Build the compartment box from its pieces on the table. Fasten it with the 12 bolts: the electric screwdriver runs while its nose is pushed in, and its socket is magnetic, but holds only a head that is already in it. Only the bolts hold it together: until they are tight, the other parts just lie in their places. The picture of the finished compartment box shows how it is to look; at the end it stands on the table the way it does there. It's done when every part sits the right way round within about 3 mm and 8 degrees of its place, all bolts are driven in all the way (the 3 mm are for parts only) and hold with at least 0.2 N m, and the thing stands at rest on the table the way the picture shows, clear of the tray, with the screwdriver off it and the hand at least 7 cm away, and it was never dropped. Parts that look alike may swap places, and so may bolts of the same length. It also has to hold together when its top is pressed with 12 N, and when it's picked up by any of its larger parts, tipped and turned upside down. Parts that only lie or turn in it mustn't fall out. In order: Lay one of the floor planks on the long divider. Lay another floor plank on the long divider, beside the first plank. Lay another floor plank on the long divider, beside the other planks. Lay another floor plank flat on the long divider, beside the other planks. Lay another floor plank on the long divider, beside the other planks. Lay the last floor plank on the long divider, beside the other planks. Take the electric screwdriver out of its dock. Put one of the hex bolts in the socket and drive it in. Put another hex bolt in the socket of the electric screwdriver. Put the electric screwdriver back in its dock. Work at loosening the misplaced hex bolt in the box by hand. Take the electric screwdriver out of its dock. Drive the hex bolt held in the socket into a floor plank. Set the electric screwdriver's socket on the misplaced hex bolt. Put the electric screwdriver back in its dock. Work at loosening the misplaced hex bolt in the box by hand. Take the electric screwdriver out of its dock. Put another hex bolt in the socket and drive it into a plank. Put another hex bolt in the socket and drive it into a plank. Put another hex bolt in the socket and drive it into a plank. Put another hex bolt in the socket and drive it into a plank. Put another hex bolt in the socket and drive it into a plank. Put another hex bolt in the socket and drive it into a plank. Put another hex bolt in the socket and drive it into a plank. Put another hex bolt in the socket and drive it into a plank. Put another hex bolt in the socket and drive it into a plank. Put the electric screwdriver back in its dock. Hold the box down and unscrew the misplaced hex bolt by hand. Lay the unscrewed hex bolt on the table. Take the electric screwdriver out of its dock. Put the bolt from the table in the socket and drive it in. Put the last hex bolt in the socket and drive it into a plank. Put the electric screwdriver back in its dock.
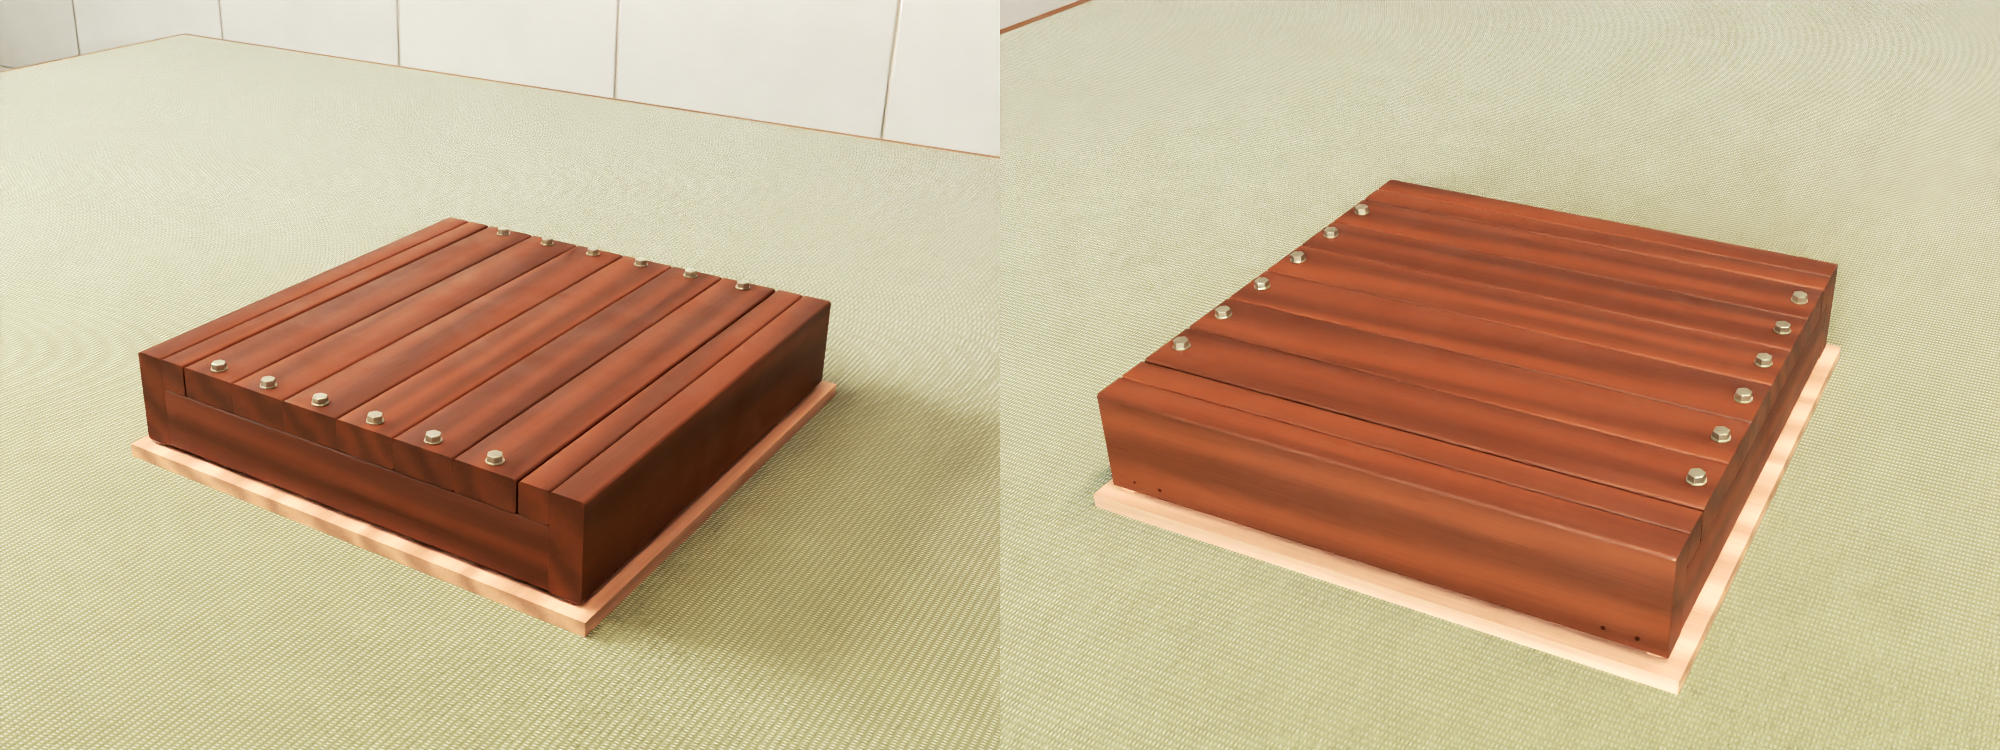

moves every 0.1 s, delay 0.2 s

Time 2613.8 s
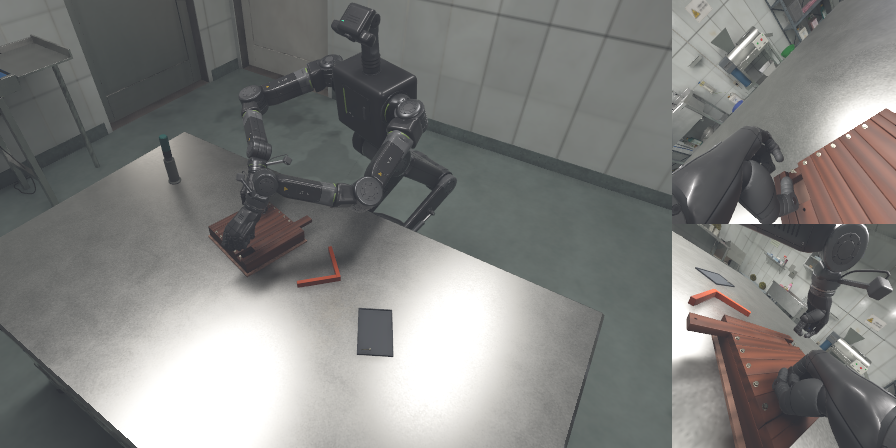C544 R433759532500593464496464407000t534568598i521543563m505540564r490538559l478537555e418716648 L428748483500600499574500567013t517472606i517434608m506456574r490460566l479461560e520722513

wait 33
Rt498488509
hold
hold
hold
hold
hold
hold
hold
hold
hold
hold
hold
hold
hold
Rt499489510
hold
hold
hold
hold
hold
hold
hold
hold
hold
hold
hold
Rt498488509
hold
hold
hold
hold
hold
hold
hold
hold
hold
hold
hold
hold
hold
hold
hold
Rt499488509
hold
hold
hold
hold
hold
hold
hold
hold
hold
hold
hold
L500501499500502500500t500496500i500504500
L499503497501506500500t500495500i501505500
Rt498488510 L499506495501511500500i501505500
L498508493500515500500i501505500e504497496
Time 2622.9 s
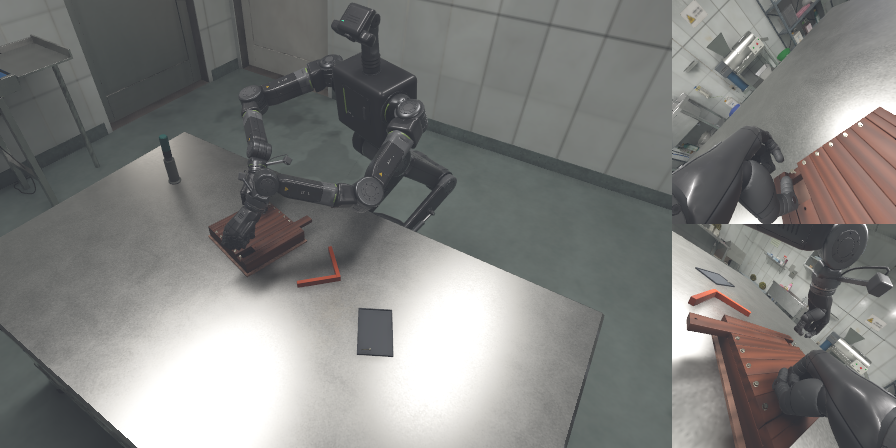C544 R433759532500593464495464407000t534568598i521543563m505540564r490538559l478537555e418716648 L428748483500600499576500565011t517472606i517434608m506456574r490460566l479461560e521722513

L498510493500517500500t500499500
L497510493500517500500t500498500
L498509494501514501500t500497500
L498508496500509501500t500500499i500502499r500500499
L500508499500505500500t501498498i501505498m500500498r500499498l500500498
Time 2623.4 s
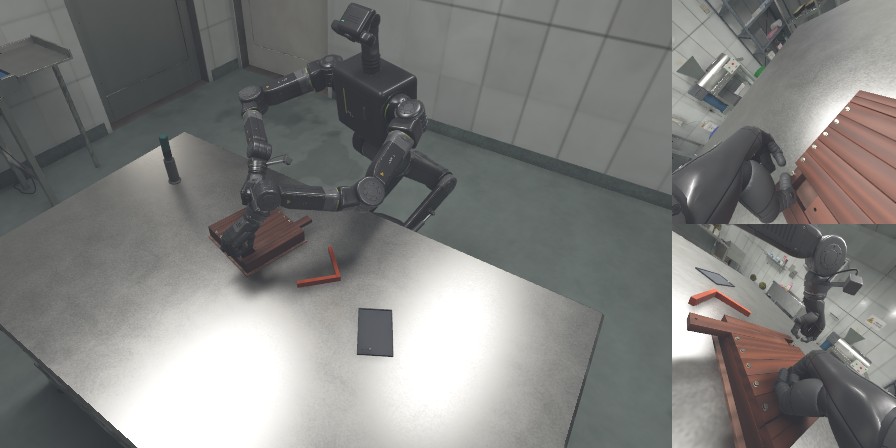C544 R433759532500593464496464407000t534568598i521543563m505540564r490538559l478537555e418716648 L426753480501600500591499541003t517466607i519441608m506456574r490460566l479461560e521721512

L500507500t501496497i501506497m500500497r500500497l500500497
L501505500t500501501i499498501m500501500r500500499l500500499
Lt500501502m500500502r500500502l500500502
Rt499488509 Lr500500502l500500502
Li500499500
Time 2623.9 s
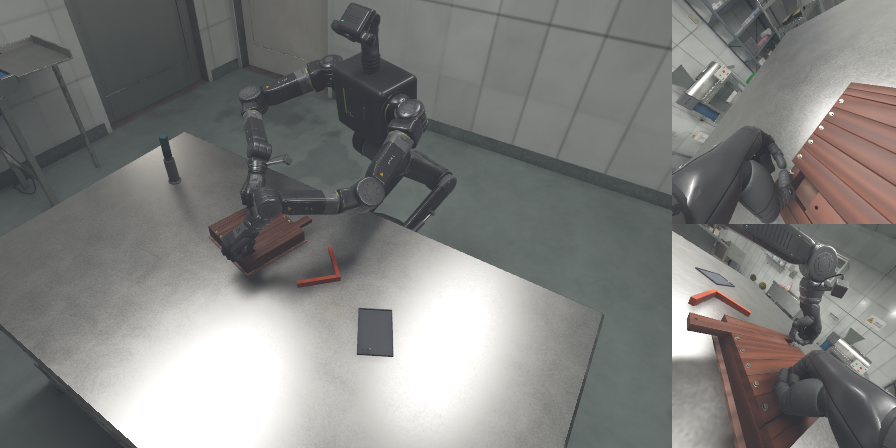C544 R433759532500593464496464407000t534568598i521543563m505540564r490538559l478537555e418716648 L426756479501600500594499535000t518464605i519444607m507457573r490460564l479461558e521722512

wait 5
L500500501
hold
L500501501
hold
L500502500
L500502500
L500502500
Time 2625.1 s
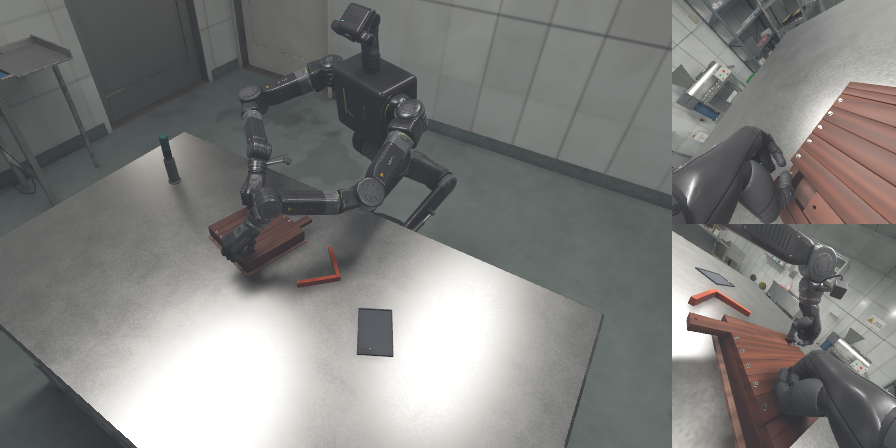C544 R433759532500593464496464407000t534568598i521543563m505540564r490538559l478537555e418716648 L426757479501600500594499535001t518465607i519442608m507456574r490460566l479461559e521722512

L500501500500500501500
hold
hold
hold
hold
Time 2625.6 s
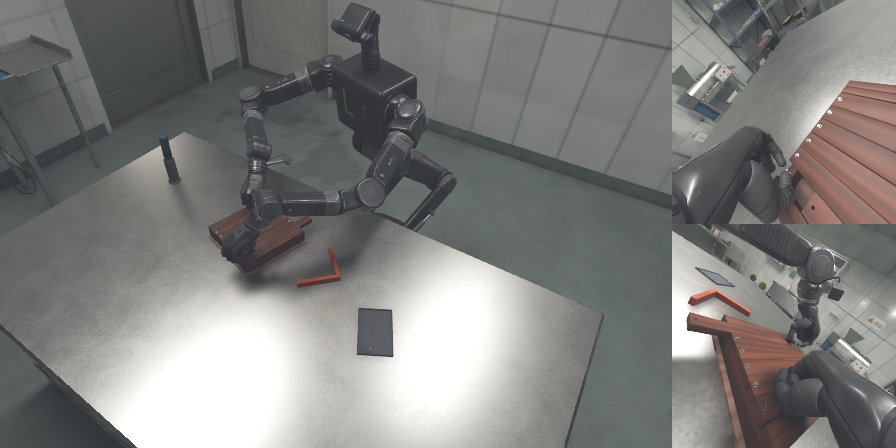C544 R433759532500593464495464407000t534568598i521543563m505540564r490538559l478537555e418716648 L426757479500600500594500535001t518465607i519442608m507456574r490460566l479461559e522723512

hold
Rt498488510
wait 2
Lt499496500i500504500
Lt499495500i500505500
hold
Lt500500499i500500499
Lt501498497i500502498m500500499r500500499
Lt501495496i501504497m500500497r500500497l500500497
Lt501492496i501507497
Lm500500497r500500497l501500497
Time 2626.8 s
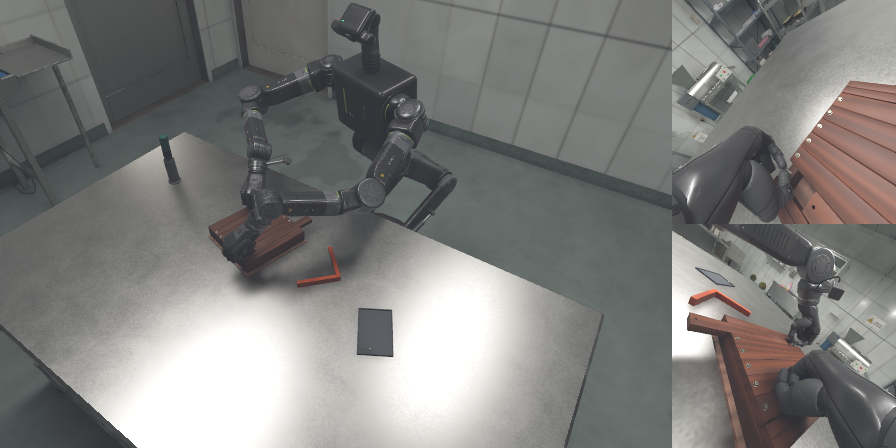C544 R433759532500593464496464407000t534568598i521543563m505540564r490538559l478537555e418716648 L426757479500600500594500535000t517462606i519446607m507456574r490460565l479461559e522723512

Rt499488509 Lm500500497r500500497l501499498
Lm500500497r500500497l501499498
Lm500500497r500500497l500500498
Lm500500497r500500497l500500498
Lm500500497l500500498
